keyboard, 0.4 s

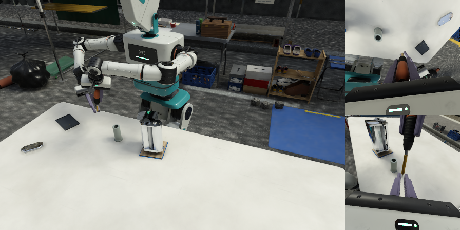R -447 740 1107, 44 60 -67, -84 0 -55, 12. L -404 626 1043, -27 87 42, -96 -22 -18, 29. Base. Camera 887, -1 58 82, 100 2 0

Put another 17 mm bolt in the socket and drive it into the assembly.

R> a7 r9 w9 z34 L> d5 r11 s6 k1 l1 x10
